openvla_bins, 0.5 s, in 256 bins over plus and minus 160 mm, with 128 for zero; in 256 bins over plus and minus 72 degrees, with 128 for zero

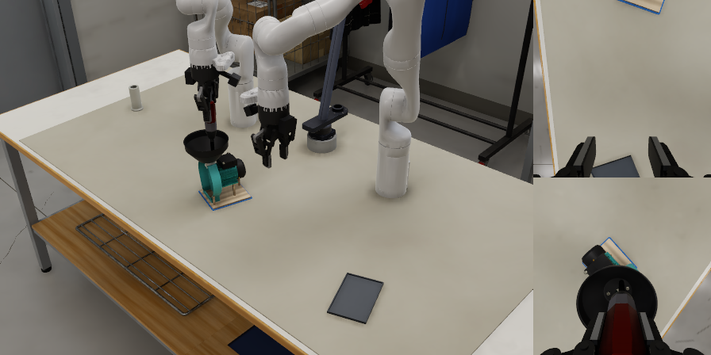R -158 -184 1751, 5 85 53, -27 52 -81, 30. L 22 -56 1584, 4 84 54, 71 -40 57, 51. Camera 1095, -4 -84 -54

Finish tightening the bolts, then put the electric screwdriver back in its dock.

128 128 128 128 128 128 57 128 128 128 128 128 128 151
